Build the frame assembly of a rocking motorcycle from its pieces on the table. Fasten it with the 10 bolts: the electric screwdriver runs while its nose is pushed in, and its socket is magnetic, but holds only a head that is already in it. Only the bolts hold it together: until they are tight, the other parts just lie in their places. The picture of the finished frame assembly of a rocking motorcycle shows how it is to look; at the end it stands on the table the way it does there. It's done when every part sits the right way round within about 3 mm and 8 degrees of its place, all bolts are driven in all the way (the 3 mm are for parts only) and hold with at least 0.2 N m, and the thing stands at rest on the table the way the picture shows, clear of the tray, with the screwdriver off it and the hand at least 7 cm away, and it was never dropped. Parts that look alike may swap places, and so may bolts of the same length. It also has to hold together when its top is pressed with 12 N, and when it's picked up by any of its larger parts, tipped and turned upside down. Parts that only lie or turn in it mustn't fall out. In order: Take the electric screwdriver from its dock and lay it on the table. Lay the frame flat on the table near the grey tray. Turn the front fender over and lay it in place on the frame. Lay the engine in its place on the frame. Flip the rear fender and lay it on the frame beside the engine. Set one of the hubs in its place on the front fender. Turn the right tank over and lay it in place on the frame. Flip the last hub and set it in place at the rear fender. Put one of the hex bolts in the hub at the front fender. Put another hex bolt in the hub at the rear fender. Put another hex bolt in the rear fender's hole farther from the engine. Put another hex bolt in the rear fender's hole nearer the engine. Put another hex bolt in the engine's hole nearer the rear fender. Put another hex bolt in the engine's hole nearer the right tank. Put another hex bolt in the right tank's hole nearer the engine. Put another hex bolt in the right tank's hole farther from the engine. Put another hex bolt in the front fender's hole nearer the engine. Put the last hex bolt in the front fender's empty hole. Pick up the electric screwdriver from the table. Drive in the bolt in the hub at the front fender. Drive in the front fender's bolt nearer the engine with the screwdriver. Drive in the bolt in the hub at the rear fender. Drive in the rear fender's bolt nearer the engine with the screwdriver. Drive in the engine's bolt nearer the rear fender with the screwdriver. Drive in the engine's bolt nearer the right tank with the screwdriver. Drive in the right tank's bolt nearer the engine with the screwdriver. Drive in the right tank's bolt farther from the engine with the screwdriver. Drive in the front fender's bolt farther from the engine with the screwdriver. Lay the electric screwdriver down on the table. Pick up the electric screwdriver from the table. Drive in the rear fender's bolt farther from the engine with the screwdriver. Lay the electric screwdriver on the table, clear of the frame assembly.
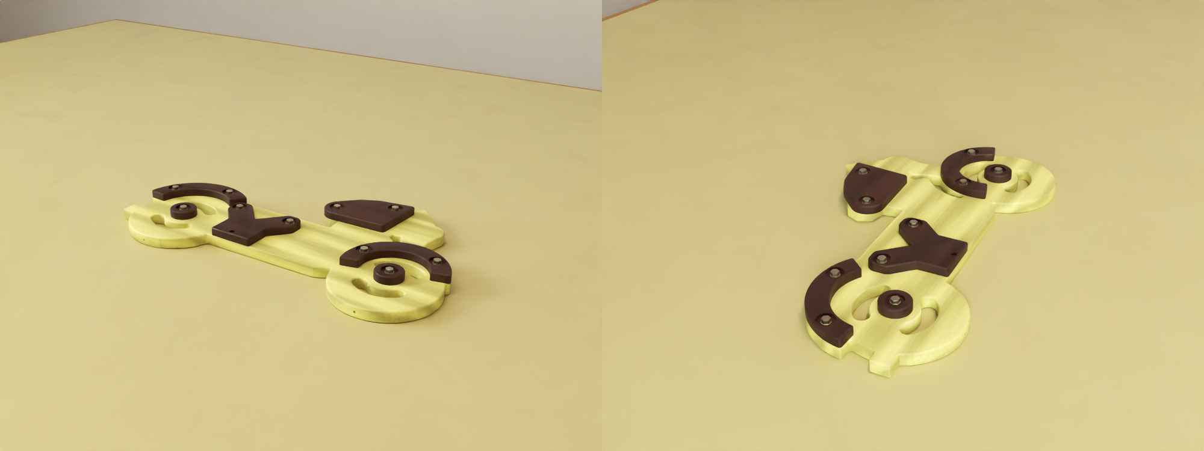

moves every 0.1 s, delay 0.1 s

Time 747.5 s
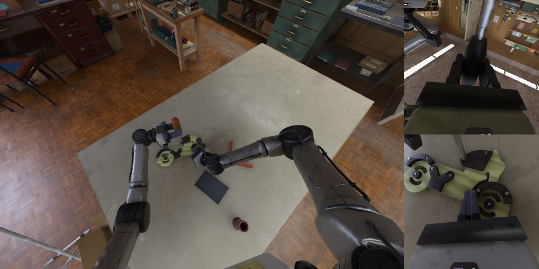C562 R490680320443560556570500571000e587613300 L475645335596495528472500596035e439646241 E484562

L498504499
hold
hold
L500502497
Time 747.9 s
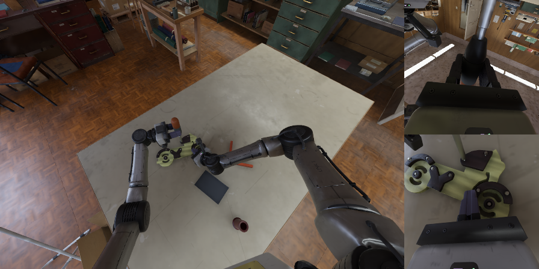C562 R490680320443560556570500571000e587613300 L474646335596495528472500596035e439645241 E484562

L501502497
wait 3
L500502498
hold
L500503498
L500504498
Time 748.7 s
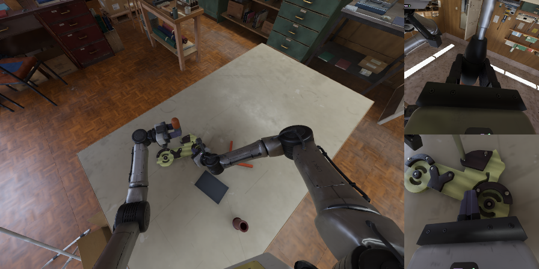C562 R490680320443560556570500571000e587613300 L474646335596495528472499596035e439646241 E484562

L500505498
hold
hold
hold
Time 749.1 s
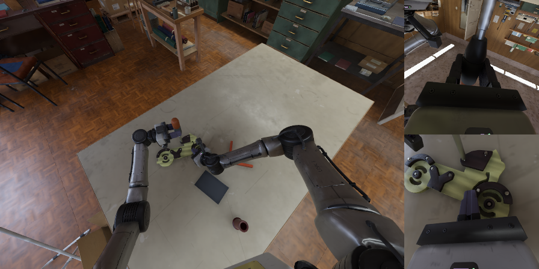C562 R490680320443560556570500571000e587613300 L474646335596495528472500596035e439646241 E484562

hold
hold
hold
hold
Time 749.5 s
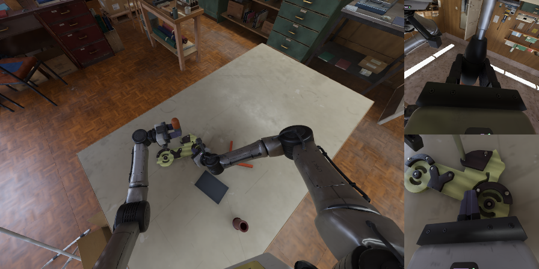C562 R490680320443560556570500571000e587613300 L474646335596495528472500596035e439645241 E484562

hold
hold
hold
hold
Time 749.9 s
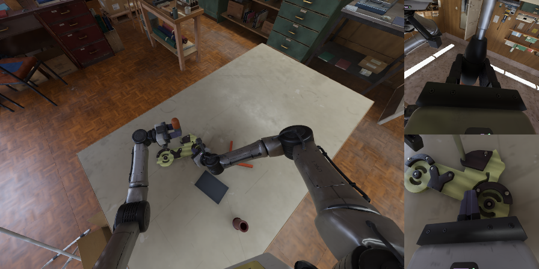C562 R490680320443560556570500571000e587613300 L474646335596495528472500596035e439646241 E484562

L500504498
hold
hold
hold
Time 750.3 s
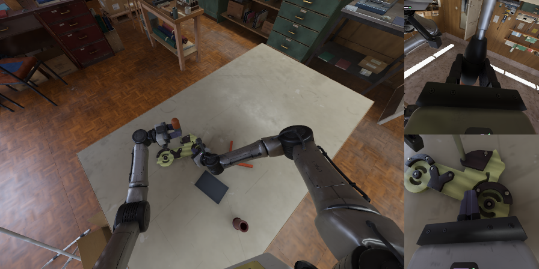C562 R490680320443560556570500571000e587613300 L474647335596495528472500596035e439645241 E484562

hold
hold
hold
hold
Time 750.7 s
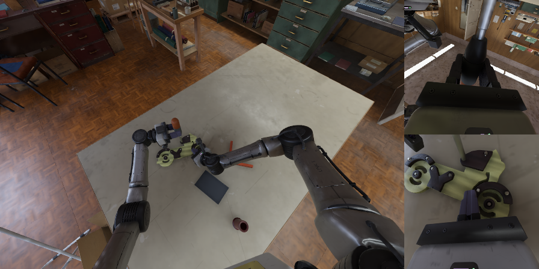C562 R490680320443560556570500571000e587613300 L474647335596495528472500596035e439645241 E484562

hold
hold
hold
hold
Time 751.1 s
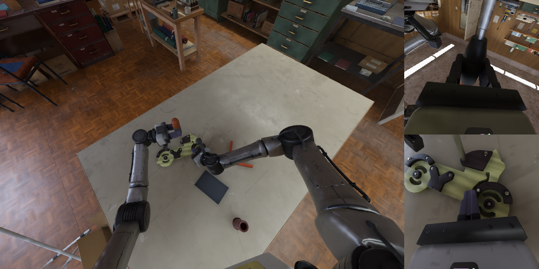C562 R490680320443560556570500571000e587613300 L474647335596495528472500596035e439645241 E484562

hold
L500503498
hold
hold
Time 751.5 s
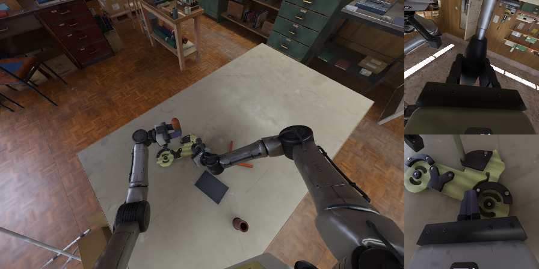C562 R490680320443560556570500571000e587613300 L474647335596495528472500596035e439645241 E484562

hold
L500503498
hold
hold
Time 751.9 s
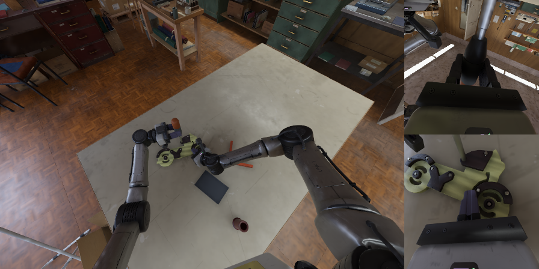C562 R490680320443560556570500571000e587613300 L474647335596495528472500596035e439645241 E484562

hold
hold
L500503498
hold
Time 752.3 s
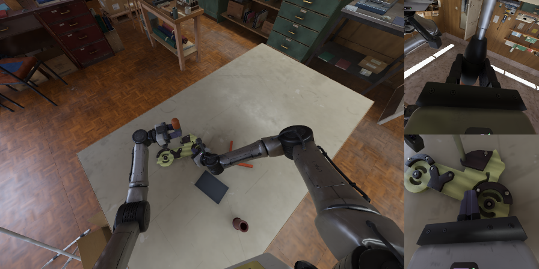C562 R490680320443560556570500571000e587613300 L474647335596495528472500596035e439645241 E484562

hold
L500503498
hold
hold
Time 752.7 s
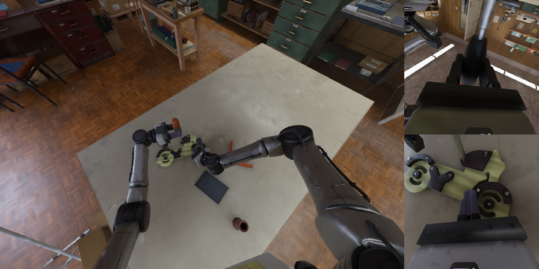C562 R490680320443560556570500571000e587613300 L474647335596495528472500596035e439645241 E484562

L500503498
hold
hold
L500503498
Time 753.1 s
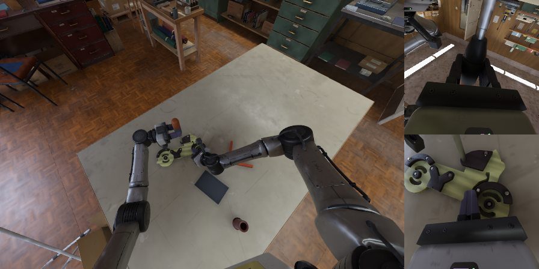C562 R490680320443560556570500571000e587613300 L474647335596495528472500596035e439645241 E484562

hold
hold
L500503498
hold
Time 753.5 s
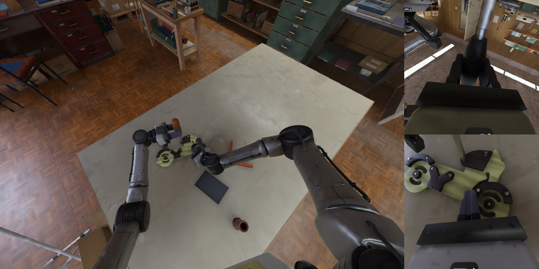C562 R490680320443560556570500571000e587613300 L474647335596495529471500596035e439645241 E484562

hold
L499503498
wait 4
L500504498
hold
hold
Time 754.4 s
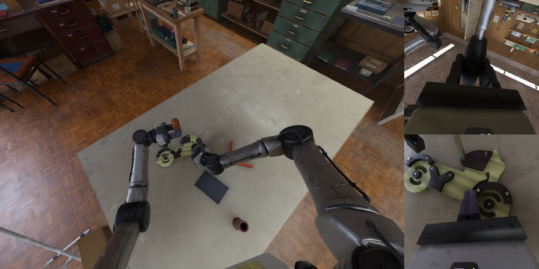C562 R490680320443560556570500571000e587613300 L474647335596495528472500596035e439645241 E484562

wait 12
L500500498
L500496499
L500491499
L500485499
L507485506
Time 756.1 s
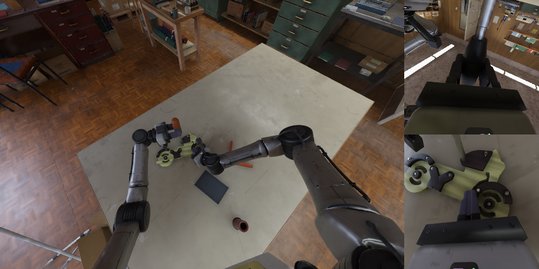C562 R490680320443560556570500571000e587613300 L474646335596495528472500596035e439645241 E484562

L516490514
L522495518
L521500518
L513505511
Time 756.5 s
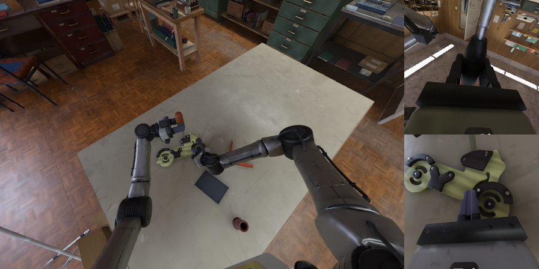C562 R490680320443560556570500571000e587613300 L480641340596495528472500596035e441642246 E484562

L504507503
L500506499
hold
L500500499
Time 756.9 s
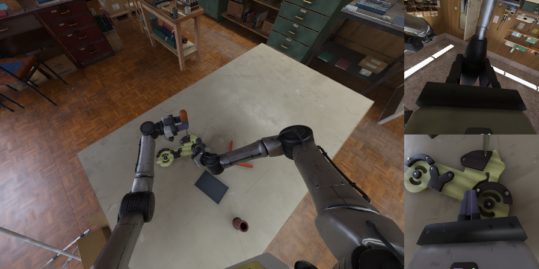C562 R490680320443560556570500571000e587613300 L483643343596496528472500596035e444640249 E484562

hold
hold
hold
hold
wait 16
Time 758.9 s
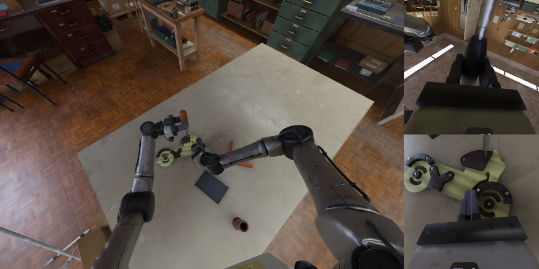C562 R490680320443560556570500571000e587613300 L483643343596496528472500596035e444640249 E484562

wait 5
L500503499
L500505499
L501504498
L501503498
L500503498
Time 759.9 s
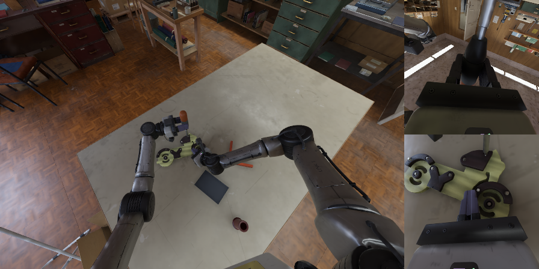C562 R490680320443560556570500571000e587613300 L483645343596495528472499596035e444640250 E484562

L500503499
L499503498
L499504498
L499505497
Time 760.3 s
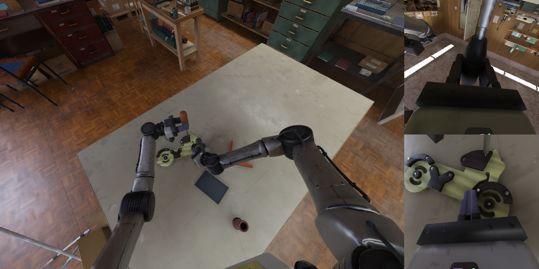C562 R490680320443560556570500571000e587613300 L483645343596495528472500596035e444640250 E484562

L499505497
hold
hold
L501504498
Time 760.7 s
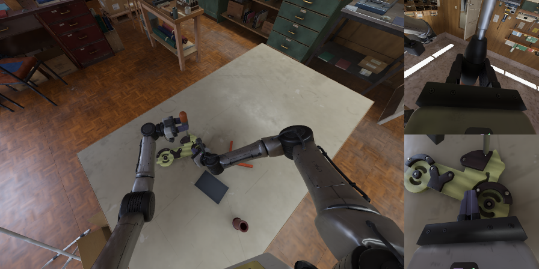C562 R490680320443560556570500571000e587613300 L483646343596494528472500596035e444640249 E484562

hold
hold
L501503498
hold
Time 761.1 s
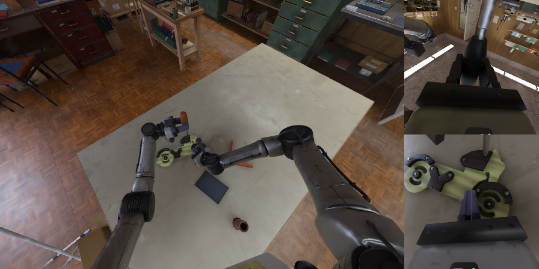C562 R490680320443560556570500571000e587613300 L483646343596495528472500596035e444640250 E484562

L500502499
L499503498
L499504498
L500505497
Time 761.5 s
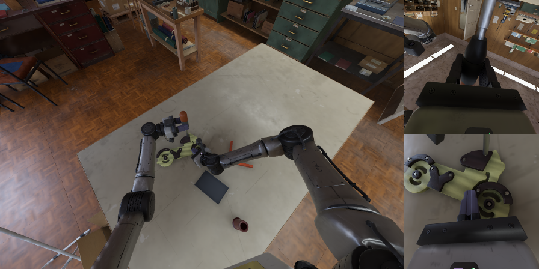C562 R490680320443560556570500571000e587613300 L483646343596495528472500596035e444639250 E484562

L500505498
hold
L500504498
hold
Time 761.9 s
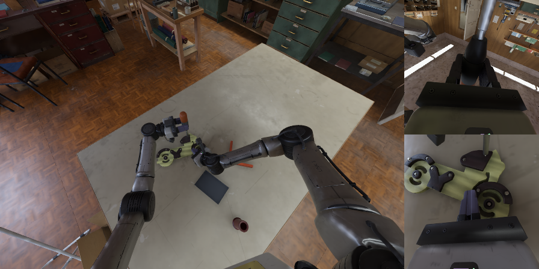C562 R490680320443560556570500571000e587613300 L483646343596495528472500596035e444639250 E484562

hold
hold
hold
hold
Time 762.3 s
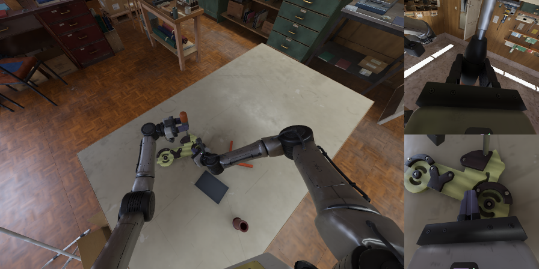C562 R490680320443560556570500571000e587613300 L483646343596495528472500596035e444639250 E484562

hold
hold
hold
hold
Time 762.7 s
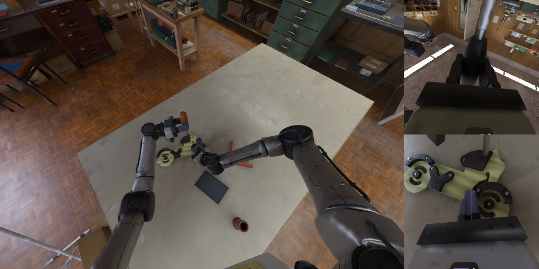C562 R490680320443560556570500571000e587613300 L483646343596495528472500596035e444640250 E484562

hold
hold
hold
L500504497
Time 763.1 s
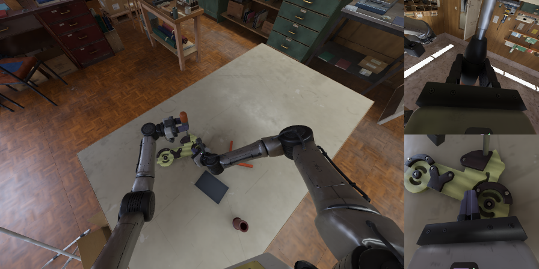C562 R490680320443560556570500571000e587613300 L483646343596495528472500596035e444640250 E484562

hold
hold
L500504498
hold
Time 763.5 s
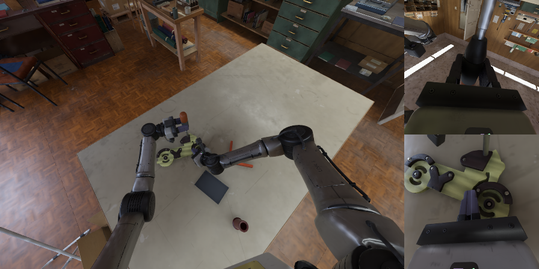C562 R490680320443560556570500571000e587613300 L483647343596495528472500596035e444640250 E484562

hold
hold
hold
hold
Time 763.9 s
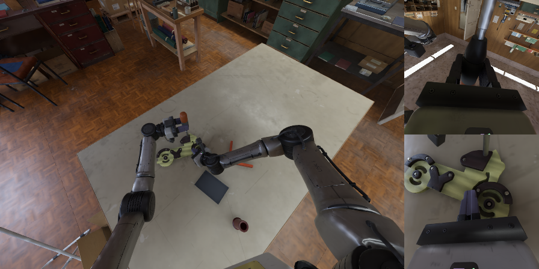C562 R490680320443560556570500571000e587613300 L483647343596495528472500596035e444640250 E484562

hold
hold
L500504498
hold
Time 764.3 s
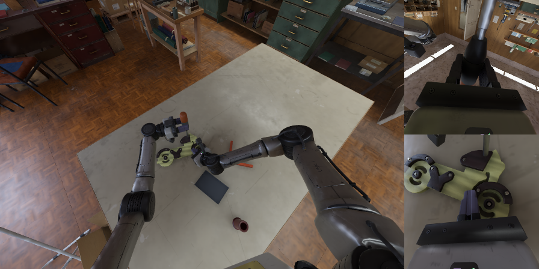C562 R490680320443560556570500571000e587613300 L483647343596495528472500596035e444640250 E484562

hold
hold
hold
hold
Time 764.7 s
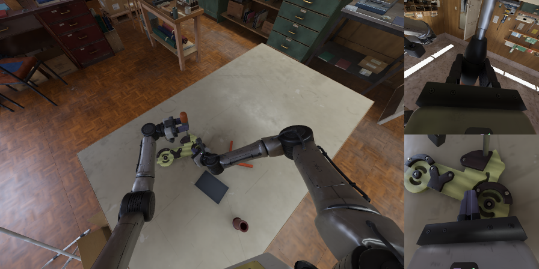C562 R490680320443560556570500571000e587613300 L483647343596495528472500596035e444640250 E484562

hold
hold
L501504497
hold
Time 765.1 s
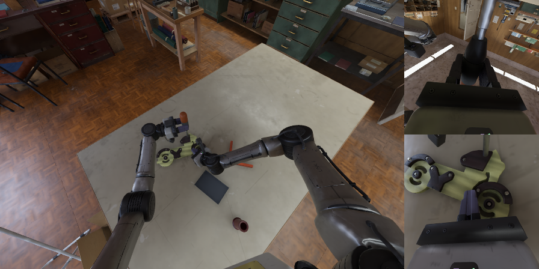C562 R490680320443560556570500571000e587613300 L483647343596495528472500596035e444640250 E484562

hold
L500504498
hold
L500503498
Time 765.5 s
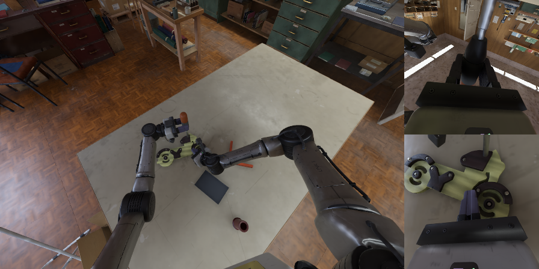C562 R490680320443560556570500571000e587613300 L483647343596495528472500596035e444640250 E484562

hold
hold
hold
L500504498
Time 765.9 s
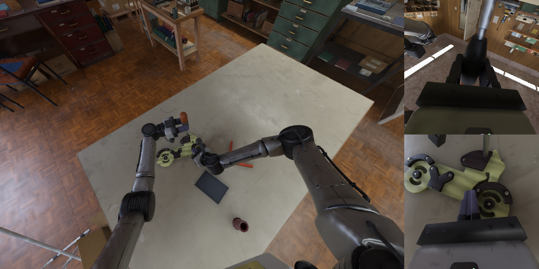C562 R490680320443560556570500571000e587613300 L483647343596495528472500596035e444640250 E484562

hold
hold
hold
hold
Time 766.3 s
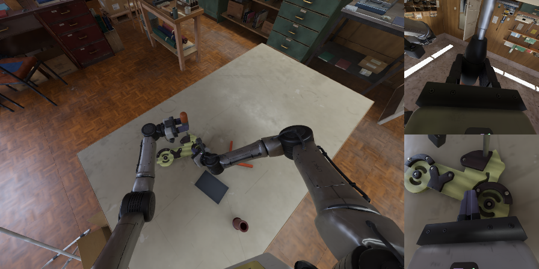C562 R490680320443560556570500571000e587613300 L483647343596495529471500596035e444640249 E484562

hold
L500504498
hold
hold
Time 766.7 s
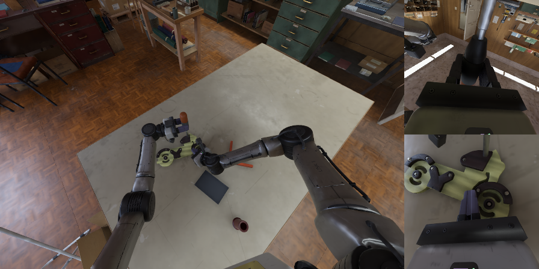C562 R490680320443560556570500571000e587613300 L483647343596495528472500596035e444639250 E484562

hold
L500504498
hold
L500504498
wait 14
L501502498
L501498498
L501493498
L500489498
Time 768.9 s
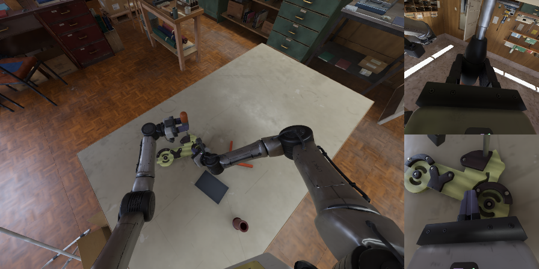C562 R490680320443560556570500571000e587613300 L483647343596496528472500596035e444639250 E484562

L500485499
L500488499
R502509498 L500492499
R501505499
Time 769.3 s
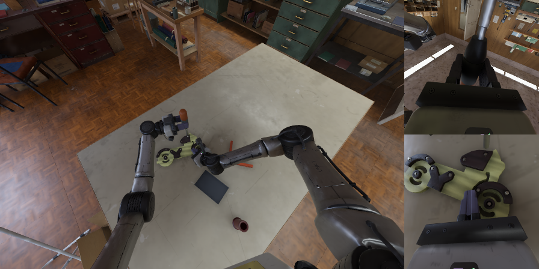C562 R490680320443560556570500571000e587613300 L483641343596496528472500596035e444640249 E484562

R500498499
R500490500 L501500499
R505481502501507500500 L503499499
R513478502503516501500 L505499498
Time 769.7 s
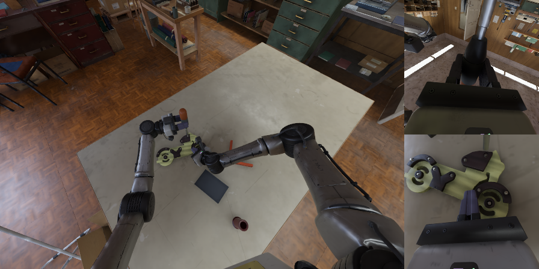C562 R491676321446561558573499568000e587610302 L483641343596496528472500596035e444640249 E484562

R521485499506524503500 L511500493
R526494496508530504500 L517501489
R524504495508528504500 L524500485
R517511497507520504500e492522488 L528498483
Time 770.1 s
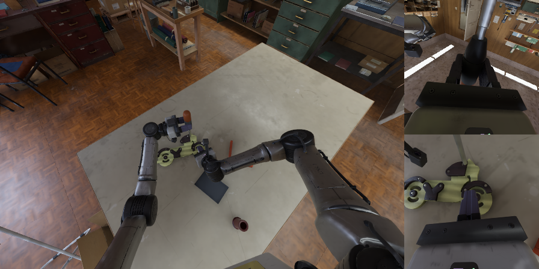C562 R500672319467554577592498540000e588616298 L489641340596496528472500596035e446642247 E484562

R510514499505512502500 L530498483
R504514500 L529499484
R501510500 L523502487
L516504492
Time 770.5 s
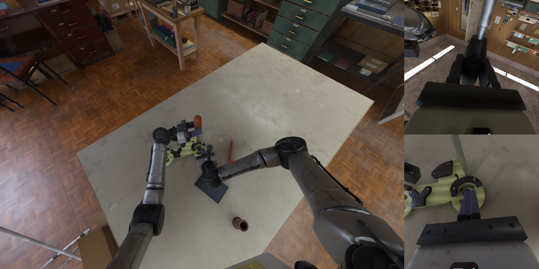C562 R504677319478549584597499526000e586623294 L501641333596496528472500596035e452648240 E484562

R500501501 L508505496
L502506499
L499505501
hold
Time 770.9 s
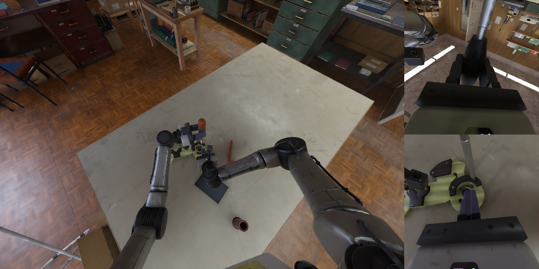C562 R504678319478549584596499526000e586623294 L504643331596496528472500596035e455649238 E484562

hold
hold
hold
L500500500
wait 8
R500501500
R499504500
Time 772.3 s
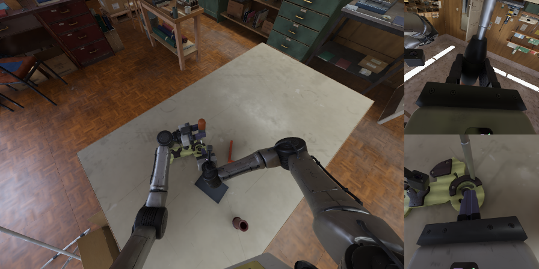C562 R504678319478549584596499526000e586623294 L504643331596496528472500596035e455649238 E484562

R499507500
R501508499
R502507498
R503509497499500500500
